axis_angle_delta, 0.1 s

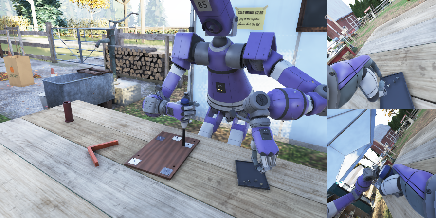R 398 55 183, -65 76 3, 76 65 1, 0, tips 35 64 103, 20 38 68, 5 37 67, -9 34 62. L 494 324 52, 0 0 -100, -76 -65 0, 4, tips 17 -33 106, 18 -61 108, 6 -44 74, -10 -40 66. Base. Camera 1186 430 498, -77 -54 -35, -58 82 0

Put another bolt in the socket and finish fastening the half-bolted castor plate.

right position: 0.1 0.0 -0.6; rotation: -0.53 0.84 0.04 0.3; thumb: 0.0 0.2 -0.1; index: 0.0 0.7 -0.9; middle: 0.0 0.7 -1.0; ring: -0.1 1.0 -0.8
left position: 0.1 0.0 0.0; gripper: 0.4; thumb: 0.0 0.0 0.0; index: 0.0 0.0 0.0; ring: 0.0 0.0 0.0
base: 0.0 0.0 0.0
